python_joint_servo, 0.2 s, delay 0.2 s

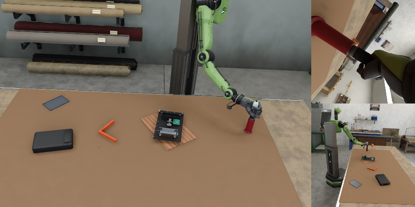R joints 17 23 47 21 -67, 637 -455 929, 70 -71 -5, 71 70 -2, 0, tips 34 62 104, 20 37 70, 5 37 69, -10 35 65. Torso joints 835. Base. Camera 887 -1853 1953, -45 66 -60, 80 59 4
arm.servo_j([0.297, 0.410, 0.827, 0.366, -1.166])
arm.gripper.move(0.000)
arm.move_thumb(0.034, 0.062, 0.104)
arm.move_index(0.020, 0.037, 0.070)
arm.move_middle(0.005, 0.037, 0.069)
arm.move_ring(-0.010, 0.035, 0.065)
torso.move(0.835)
base.move(0.000, 0.000, 0.000)

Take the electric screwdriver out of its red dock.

arm.servo_j([0.226, 0.457, 1.058, 0.197, -1.121])
arm.move_thumb(0.034, 0.065, 0.102)
arm.move_index(0.021, 0.045, 0.059)
arm.move_middle(0.006, 0.043, 0.059)
arm.move_ring(-0.010, 0.040, 0.054)
base.move(0.000, 0.000, -0.001)
